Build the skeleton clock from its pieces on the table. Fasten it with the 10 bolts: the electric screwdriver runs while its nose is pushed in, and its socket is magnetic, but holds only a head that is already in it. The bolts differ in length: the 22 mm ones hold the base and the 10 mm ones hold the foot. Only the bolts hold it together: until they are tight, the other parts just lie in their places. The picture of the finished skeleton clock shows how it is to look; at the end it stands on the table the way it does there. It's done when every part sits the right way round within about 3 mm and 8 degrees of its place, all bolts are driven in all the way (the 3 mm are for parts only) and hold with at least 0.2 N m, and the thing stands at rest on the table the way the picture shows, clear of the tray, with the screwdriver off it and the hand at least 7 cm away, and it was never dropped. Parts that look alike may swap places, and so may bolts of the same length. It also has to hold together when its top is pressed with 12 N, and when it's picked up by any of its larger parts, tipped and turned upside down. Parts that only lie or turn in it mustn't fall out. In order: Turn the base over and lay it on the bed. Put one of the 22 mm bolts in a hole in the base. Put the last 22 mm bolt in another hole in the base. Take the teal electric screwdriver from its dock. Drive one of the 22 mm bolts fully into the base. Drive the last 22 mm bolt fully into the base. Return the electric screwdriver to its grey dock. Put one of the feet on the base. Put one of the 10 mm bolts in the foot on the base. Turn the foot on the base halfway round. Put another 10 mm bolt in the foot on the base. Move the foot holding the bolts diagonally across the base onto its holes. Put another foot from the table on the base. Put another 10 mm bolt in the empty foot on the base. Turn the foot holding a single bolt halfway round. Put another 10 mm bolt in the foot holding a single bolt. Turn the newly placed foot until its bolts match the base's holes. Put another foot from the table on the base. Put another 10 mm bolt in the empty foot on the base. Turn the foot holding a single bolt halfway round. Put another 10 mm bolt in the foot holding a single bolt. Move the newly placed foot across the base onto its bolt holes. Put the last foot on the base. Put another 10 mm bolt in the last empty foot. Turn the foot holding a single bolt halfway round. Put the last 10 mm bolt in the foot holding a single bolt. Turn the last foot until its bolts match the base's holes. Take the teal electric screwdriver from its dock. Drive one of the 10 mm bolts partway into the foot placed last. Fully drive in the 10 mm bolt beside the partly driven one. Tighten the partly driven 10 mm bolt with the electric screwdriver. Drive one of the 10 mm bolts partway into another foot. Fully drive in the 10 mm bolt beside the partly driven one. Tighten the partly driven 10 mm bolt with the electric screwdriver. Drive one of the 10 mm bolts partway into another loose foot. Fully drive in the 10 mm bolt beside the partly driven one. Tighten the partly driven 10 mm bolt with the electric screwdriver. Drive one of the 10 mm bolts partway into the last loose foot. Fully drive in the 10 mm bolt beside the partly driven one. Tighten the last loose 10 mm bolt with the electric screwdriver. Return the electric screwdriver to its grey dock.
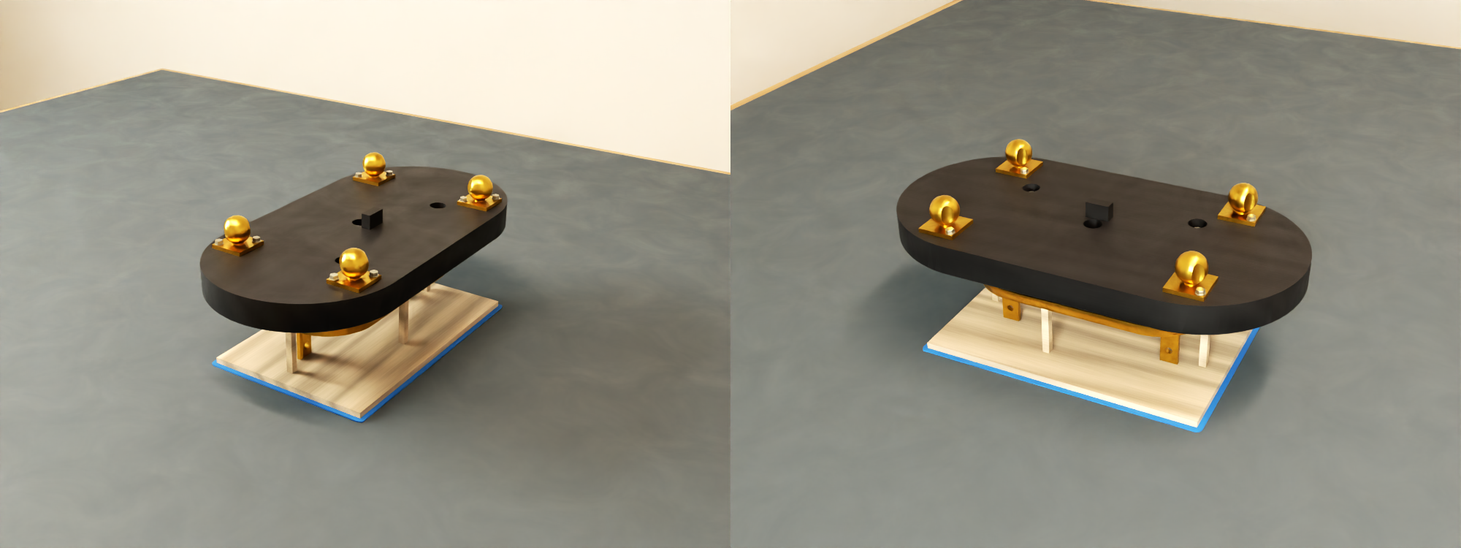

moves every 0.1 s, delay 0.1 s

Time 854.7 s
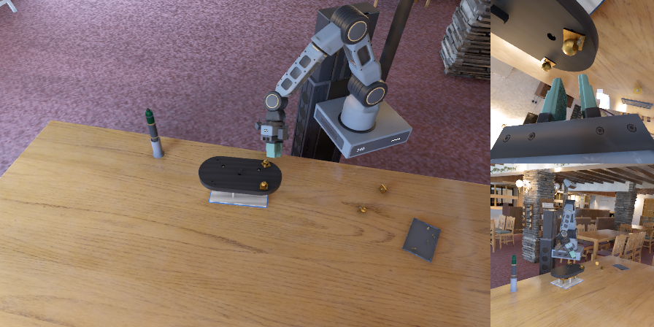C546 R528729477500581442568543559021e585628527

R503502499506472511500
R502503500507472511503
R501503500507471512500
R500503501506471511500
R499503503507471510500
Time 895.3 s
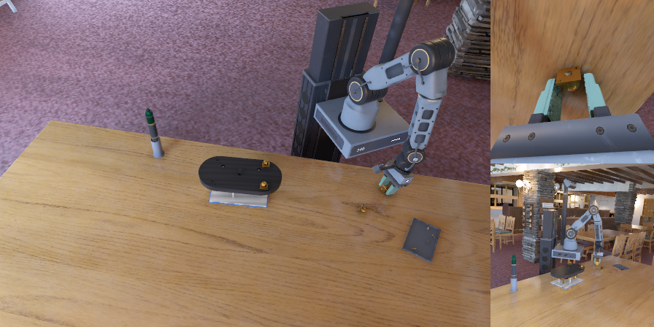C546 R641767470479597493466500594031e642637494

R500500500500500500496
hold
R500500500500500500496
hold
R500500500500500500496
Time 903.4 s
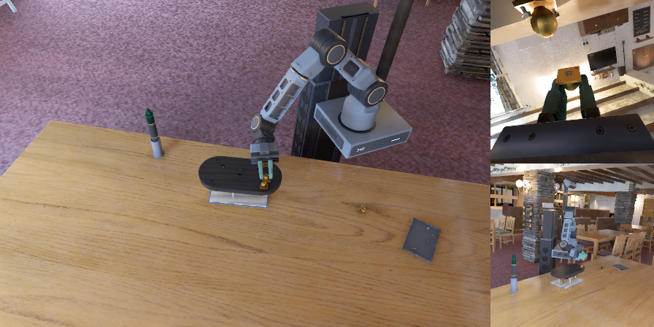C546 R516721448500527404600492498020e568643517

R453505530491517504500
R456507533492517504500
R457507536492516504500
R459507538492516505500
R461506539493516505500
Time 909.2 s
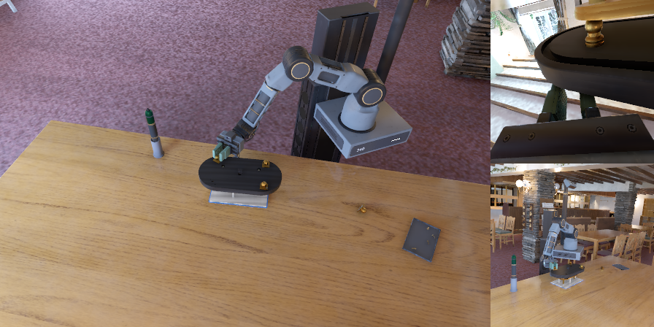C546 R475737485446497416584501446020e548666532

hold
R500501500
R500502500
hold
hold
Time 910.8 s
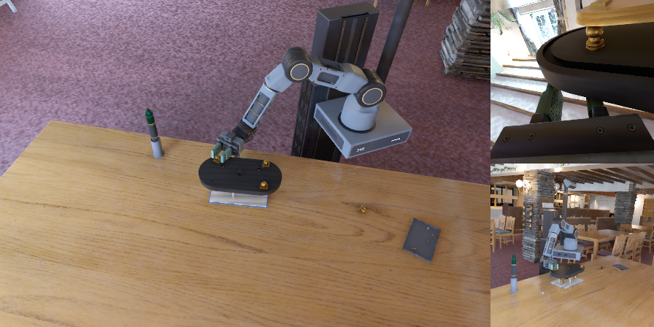C546 R475738485446497416584500446032e548668532

R505496508
R507495510
R507496510
R504498507
hold
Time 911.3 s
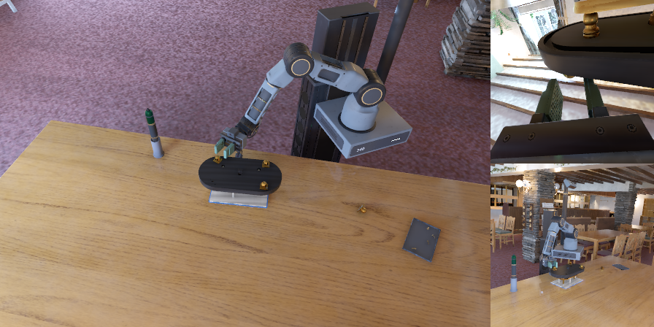C546 R478736490446497416584501446032e549665534

hold
hold
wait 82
R501498499
R502495495502499502500
R504491489503497504503
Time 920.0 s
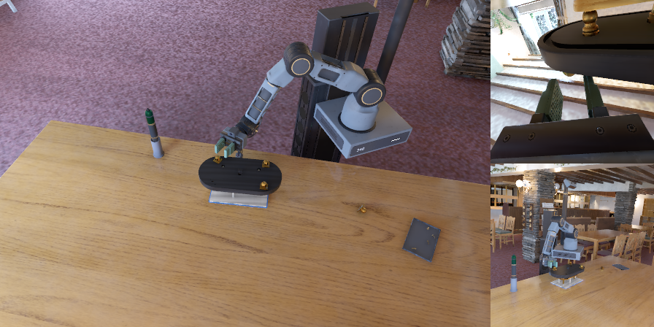C546 R479735489446497416584501446032e549664534

R509485480505494508500
R515479472508491512500
R521480463509488515500
R525483457509485517496
R528486455509484519500
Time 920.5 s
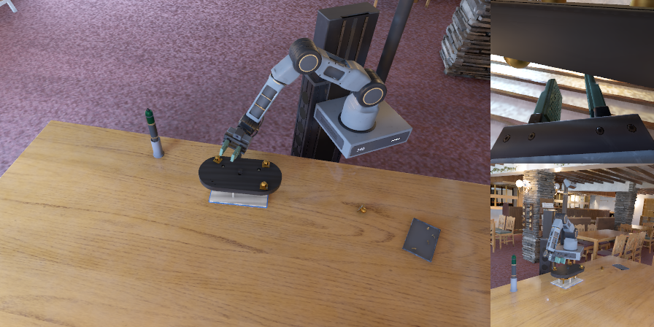C546 R486726474461499408589526462035e553658529

R531487456508483520500
R534489457507483520500
R536490457506483520497
R538492459505482521500
R540495460504481521500
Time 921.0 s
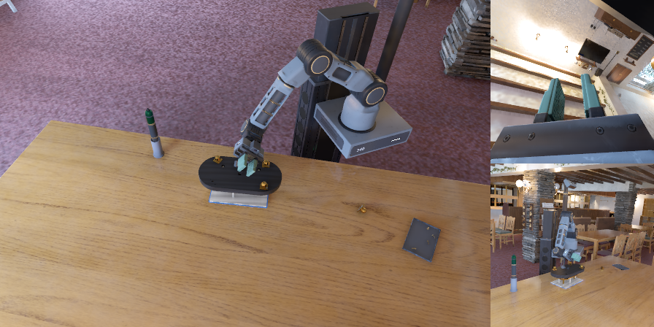C546 R505720449492504400578562496027e559653519

R541498462502481521500
R543500465501481521500
R546502468501480521500
R548504469500480520497
R548507472498480520507
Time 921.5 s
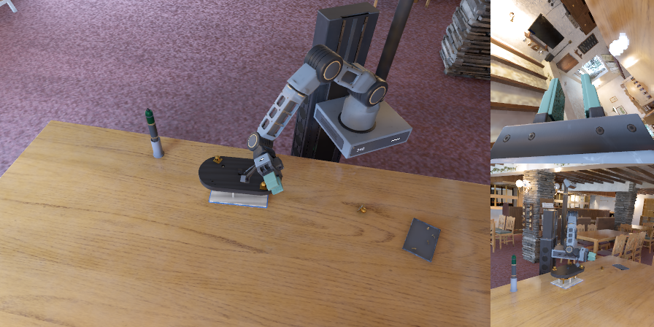C546 R529719429526511404543588522027e565652508

R548508475497479520500
R549507478496478520500
R552506480495477520500
R552505482493477520500
R552504484491477520497
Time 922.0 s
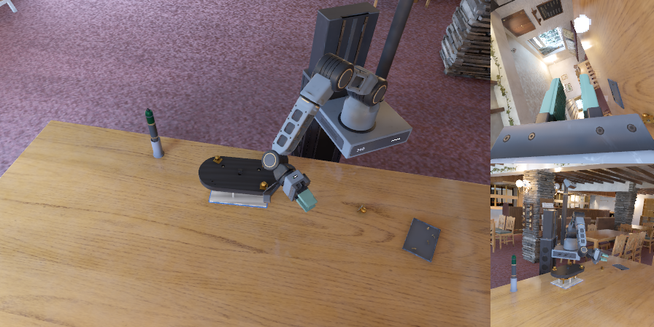C546 R557723416557521420496597523024e571653497

R553503487490476519507
R553502489489475518500
R552503492488475518500
R551506495488475517506
R550507498487474515500
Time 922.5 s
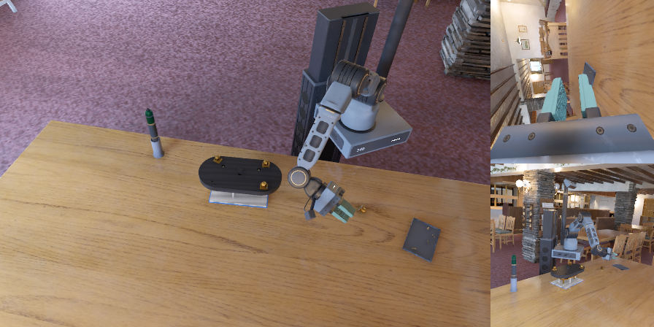C546 R586725409579532448457590490021e582652487

R548508500487474514500
R548510502486473514500
R547511504486473513500
R546512506486473511500
R544512507485472510497
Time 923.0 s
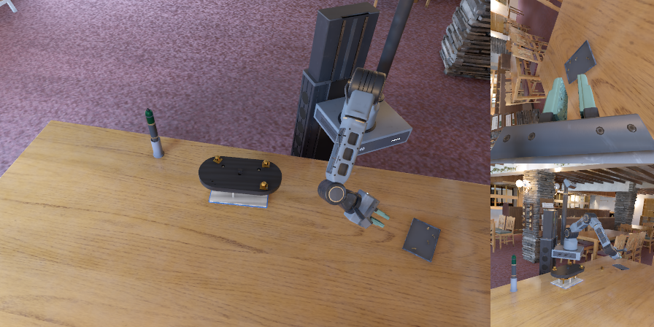C546 R613731410587546481452568444018e594654480

R543513508485472509507
R542515510485472508500
R539515511485472507500
R538514512485471507500
R536514512486471506500
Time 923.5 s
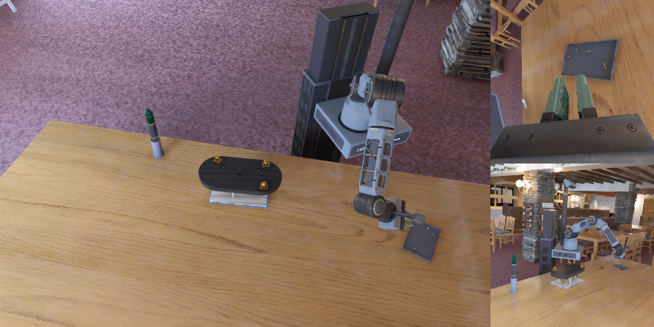C546 R636739415580559512484540410015e607656474

R535514513486470505497
R533513513486470503507
R532513514486470502500
R530511514486471502500
R529509514487471501500
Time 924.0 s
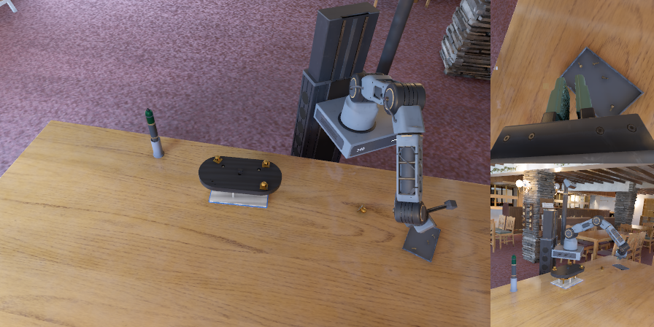C546 R655746422561571536537515408012e621659471

R527508513488471500500
R524510511490474500500
R515514507493483500503
R507517504497492500500
R502515501499497500496
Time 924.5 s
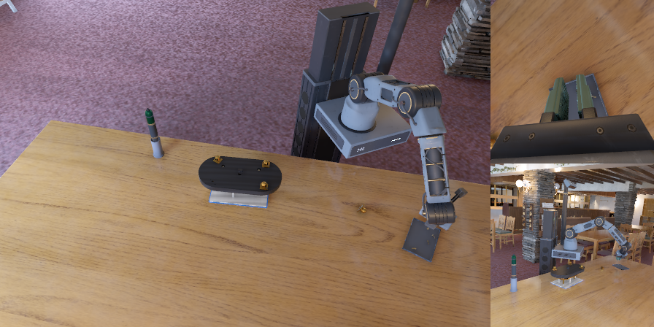C546 R667753428542579545573500432015e633661471

R501510500
hold
R500501500500500500500
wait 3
R500500500500500500503
hold
hold
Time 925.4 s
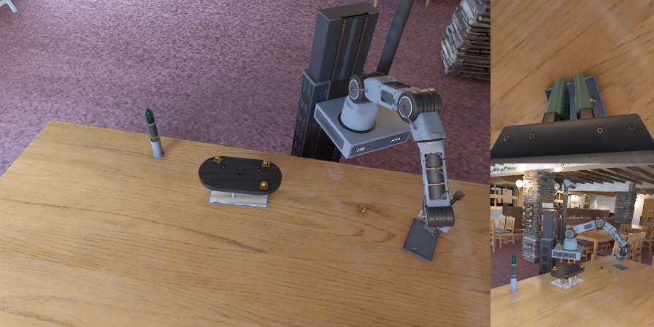C546 R668757428541579545574500433011e634664470

hold
R500500500500500500496
hold
hold
R500500500500500500506
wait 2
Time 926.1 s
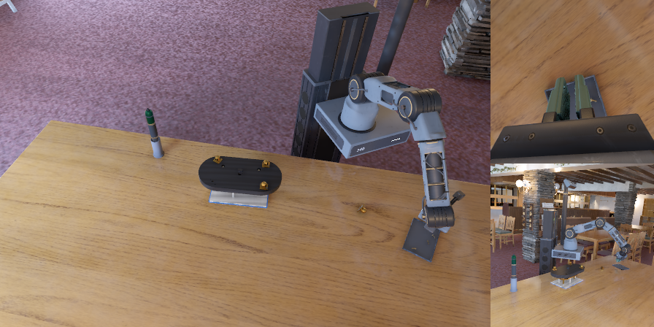C546 R668757428541579545574500433010e634664470

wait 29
R500503500
R500508500500501500500
R500512499
R499512499500501500500
R499511500
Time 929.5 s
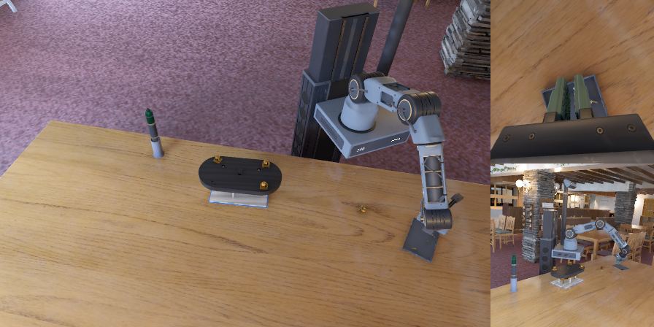C546 R668760428542579545574500432010e634666469

R500509501
hold
hold
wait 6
R500501500
R500503500
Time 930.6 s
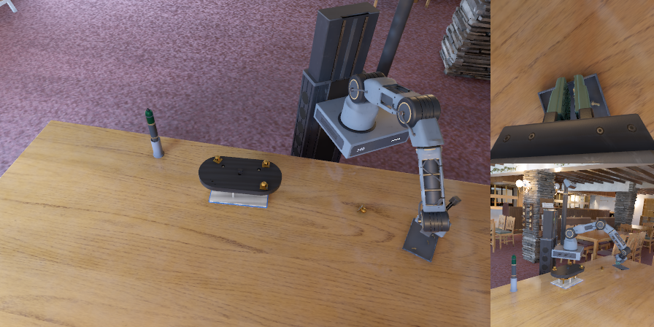C546 R668763428542579545573500432010e634668468

R500504500
R499504499500500501500
R499504500
R500500500500500500500
hold
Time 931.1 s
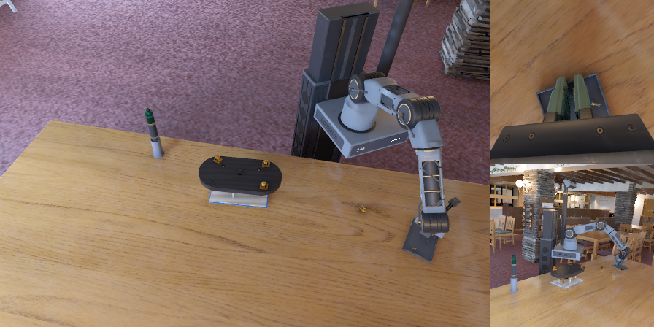C546 R667765428541579545573500432010e634669468

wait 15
R500500500500500500497
hold
hold
hold
R500500500500500500507
R500500500500500500497
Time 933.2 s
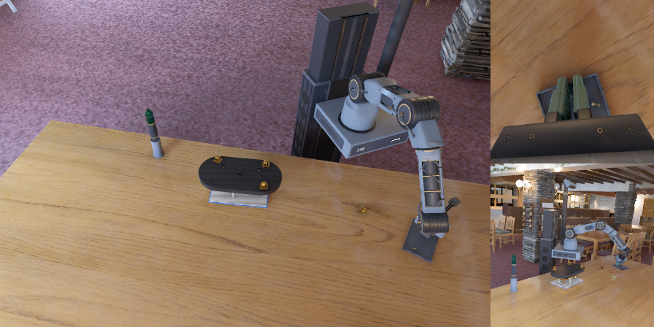C546 R667765428541579545573500432007e634669468

hold
hold
R500500500500500500507
hold
R500500500500500500507
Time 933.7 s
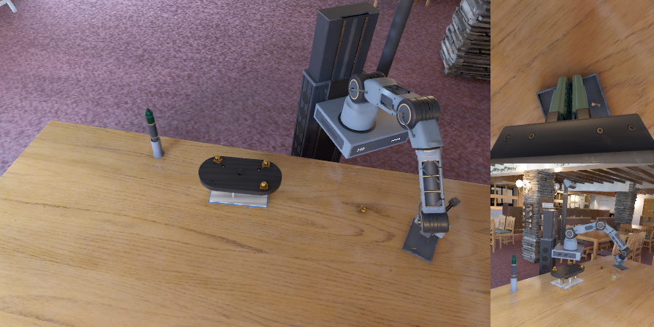C546 R668765428541579545573500432006e634669468

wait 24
R500500500500500500490
R500497500
R500494500
R497488498500502501500
R493483496501505502500
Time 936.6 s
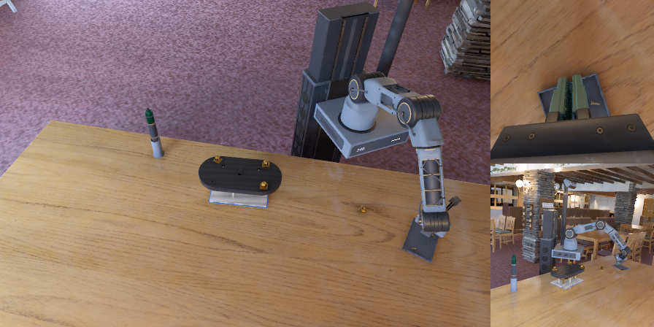C546 R667763428541579545573500432006e634668468

R482484490504514504500
R469488482507523506500
R460490478509529507500
R457491479509531508500
R456490481510531508500
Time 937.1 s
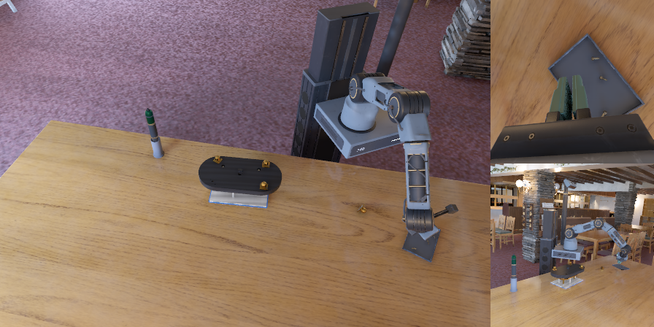C546 R652755419549579536541516410006e626664468

R455489482510531507500
R453488484510531506500
R452488486511531505500
R451489489511531504500
R451490491511531504500
